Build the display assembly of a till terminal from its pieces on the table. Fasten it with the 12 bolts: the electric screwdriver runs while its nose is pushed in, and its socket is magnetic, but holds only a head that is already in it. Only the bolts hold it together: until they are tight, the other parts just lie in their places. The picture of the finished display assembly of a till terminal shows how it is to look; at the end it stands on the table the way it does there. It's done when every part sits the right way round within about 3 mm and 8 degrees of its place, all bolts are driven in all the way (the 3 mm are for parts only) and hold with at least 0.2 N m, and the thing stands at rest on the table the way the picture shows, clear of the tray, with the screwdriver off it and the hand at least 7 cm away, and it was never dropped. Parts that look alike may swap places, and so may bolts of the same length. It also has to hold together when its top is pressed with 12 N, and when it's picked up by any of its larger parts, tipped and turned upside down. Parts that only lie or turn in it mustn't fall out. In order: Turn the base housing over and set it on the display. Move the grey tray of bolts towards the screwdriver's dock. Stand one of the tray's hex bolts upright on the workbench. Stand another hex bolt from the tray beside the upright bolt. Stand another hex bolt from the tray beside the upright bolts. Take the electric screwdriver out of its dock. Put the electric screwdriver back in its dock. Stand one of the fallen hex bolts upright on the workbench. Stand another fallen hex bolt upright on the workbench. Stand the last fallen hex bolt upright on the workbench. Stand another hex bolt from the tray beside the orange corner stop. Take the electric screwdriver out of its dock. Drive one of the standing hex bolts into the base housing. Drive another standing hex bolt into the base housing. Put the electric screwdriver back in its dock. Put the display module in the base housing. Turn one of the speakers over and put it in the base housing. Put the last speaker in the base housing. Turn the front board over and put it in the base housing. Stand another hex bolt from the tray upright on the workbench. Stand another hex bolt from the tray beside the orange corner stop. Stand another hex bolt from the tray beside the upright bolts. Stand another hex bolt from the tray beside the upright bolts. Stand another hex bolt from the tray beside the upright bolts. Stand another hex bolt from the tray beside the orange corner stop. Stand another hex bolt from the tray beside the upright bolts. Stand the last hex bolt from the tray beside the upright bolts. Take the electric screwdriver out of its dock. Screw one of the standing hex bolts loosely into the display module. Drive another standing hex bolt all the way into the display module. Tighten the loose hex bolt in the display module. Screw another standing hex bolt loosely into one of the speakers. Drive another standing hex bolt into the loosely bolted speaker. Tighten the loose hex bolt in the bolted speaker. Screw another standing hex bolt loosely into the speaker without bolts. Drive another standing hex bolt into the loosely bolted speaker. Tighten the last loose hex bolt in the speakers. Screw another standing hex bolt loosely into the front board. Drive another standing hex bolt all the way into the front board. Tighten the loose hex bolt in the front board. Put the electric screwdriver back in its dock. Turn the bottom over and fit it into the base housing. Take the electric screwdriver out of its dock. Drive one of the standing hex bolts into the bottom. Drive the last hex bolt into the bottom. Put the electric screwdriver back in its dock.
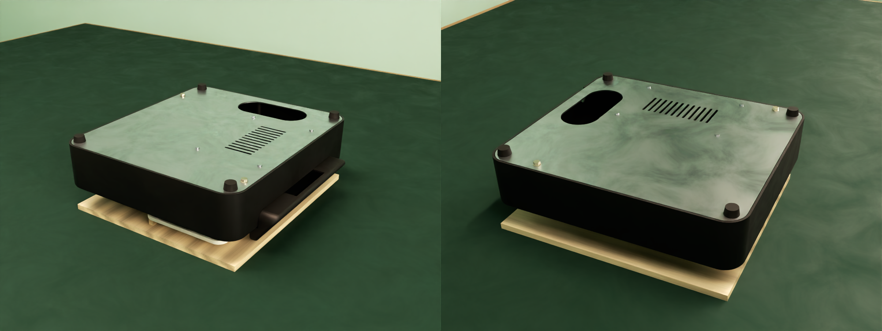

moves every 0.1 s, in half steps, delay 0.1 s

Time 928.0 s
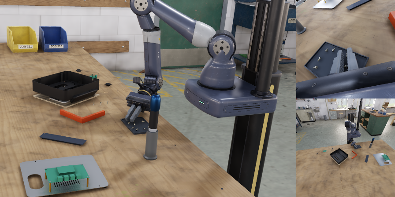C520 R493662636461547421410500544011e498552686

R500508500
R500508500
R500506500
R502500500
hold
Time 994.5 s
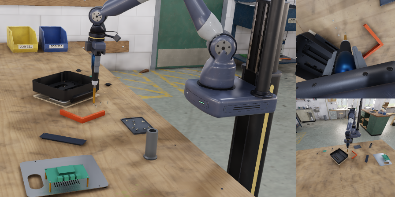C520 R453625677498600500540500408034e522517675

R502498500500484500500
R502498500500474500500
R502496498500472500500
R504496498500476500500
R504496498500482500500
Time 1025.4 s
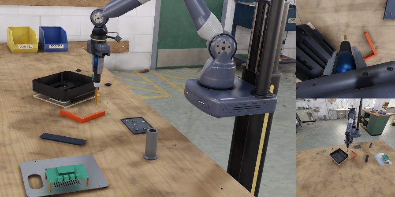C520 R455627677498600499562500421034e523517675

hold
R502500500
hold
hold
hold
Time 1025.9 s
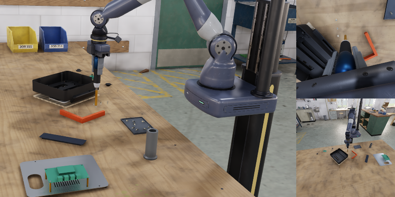C520 R455628677498600499562500421034e522517675

hold
hold
hold
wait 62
R500498500
R500500500
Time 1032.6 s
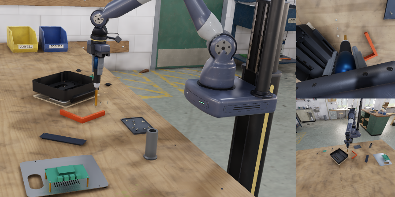C520 R455628677498600499562500421034e522517675

hold
hold
hold
hold
hold
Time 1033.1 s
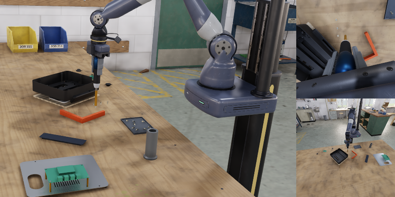C520 R455628677498600499562500421034e522517675

hold
hold
hold
hold
hold
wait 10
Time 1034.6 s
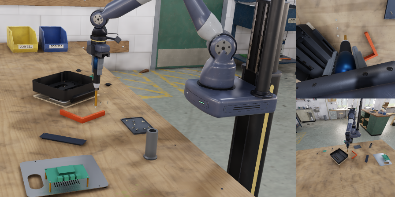C520 R455628677498600499562500421034e522517675

hold
hold
hold
hold
hold
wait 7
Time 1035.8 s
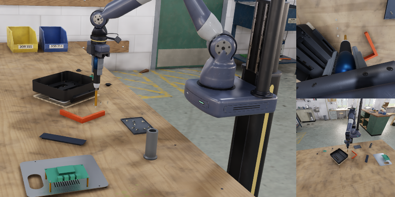C520 R455628677498600499562500421034e522517675

hold
hold
hold
hold
hold
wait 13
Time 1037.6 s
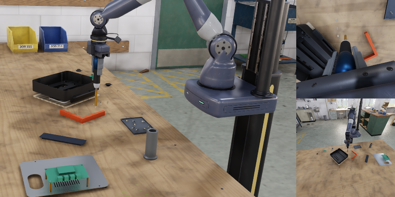C520 R455628677498600499562500421034e522517675

hold
hold
hold
hold
hold
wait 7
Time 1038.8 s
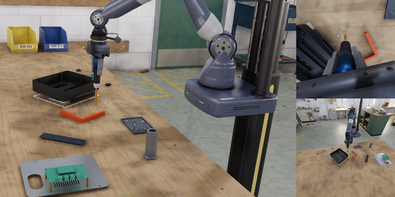C520 R455628677498600499562500421034e522517675

hold
hold
hold
hold
hold
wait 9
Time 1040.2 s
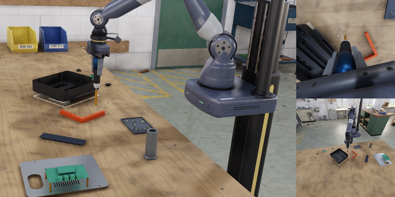C520 R455628677498600499562500421034e522517675

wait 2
R502496500
R502494500
R502488500
R502480500
R502462500
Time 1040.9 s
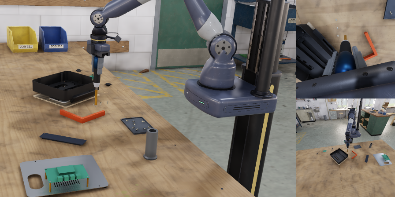C520 R455627677498600499562500421034e522517675

R502442500
R502430500
R502434500
R502460500
R500486500
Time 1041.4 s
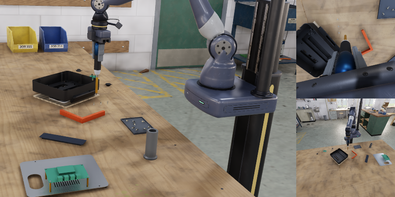C520 R455613676498600499562500421034e529512674

hold
hold
hold
hold
hold
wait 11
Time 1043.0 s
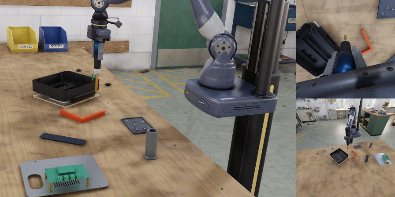C520 R455612676498600499562500421034e529512674

hold
hold
hold
hold
hold
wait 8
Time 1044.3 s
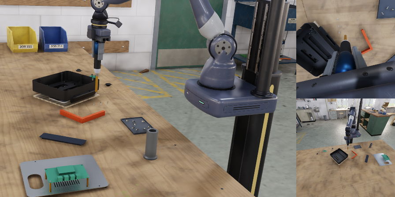C520 R455612676498600499562500421034e529512674

hold
hold
hold
hold
hold
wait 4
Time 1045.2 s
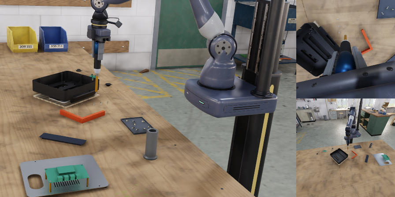C520 R455612676498600499562500421034e529512674

hold
hold
hold
hold
hold
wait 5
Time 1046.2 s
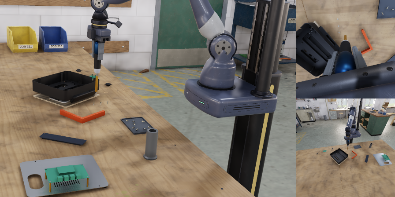C520 R455612676498600499562500421034e529512674

hold
hold
hold
hold
hold
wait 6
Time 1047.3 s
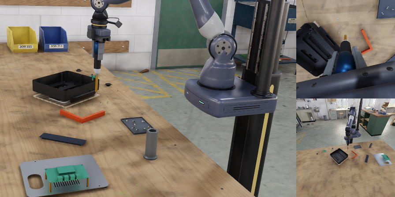C520 R455612676498600499562500421034e529512674

hold
hold
hold
hold
hold
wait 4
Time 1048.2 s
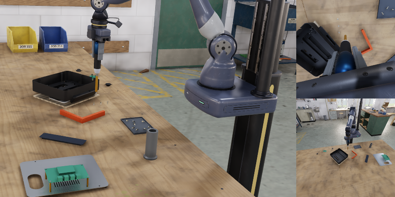C520 R455612676498600499562500421034e529512674

hold
hold
hold
hold
hold
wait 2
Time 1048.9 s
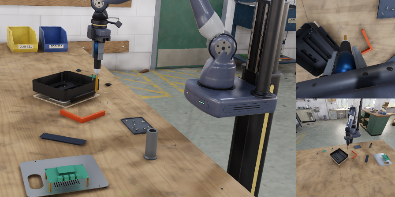C520 R455612676498600499562500421034e529512674

hold
hold
hold
hold
hold
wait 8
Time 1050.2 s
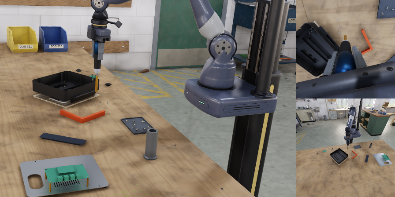C520 R455612676498600499562500421034e529512674

hold
hold
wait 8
R502490502
R500480504
R494472514
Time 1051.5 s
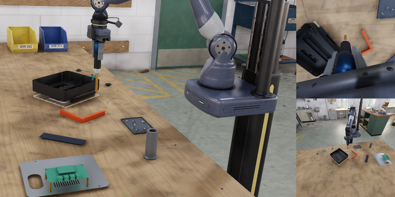C520 R455611677498600499562500421034e529512674

R487472528
R479478550
R470486567
R466492581
R466498585
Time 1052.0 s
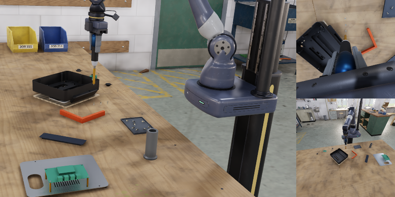C520 R450606687499600499562500421034e527513679

R468498587
R466496589
R470496583
R476498569
R483498552
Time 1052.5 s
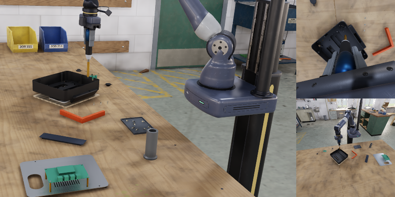C520 R440606711499600499562500421034e519522690

R489500534
R496500516
R500498504
hold
hold
